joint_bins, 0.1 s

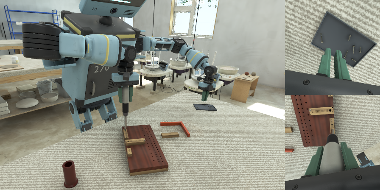R joints 123 30 -101 127 -84 80 120, 346 -89 989, 0 0 -100, -41 -91 0, 35. L joints 115 75 -124 77 -75 61 146, 429 579 830, 0 -10 -99, 51 86 -9, 9. Torso joints 454. Base. Camera 907 -564 1303, -64 67 -37, 71 70 4

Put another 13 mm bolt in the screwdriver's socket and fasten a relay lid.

128 128 128 128 128 128 128 2 126 125 127 122 125 126 143 22 128 128 128 128
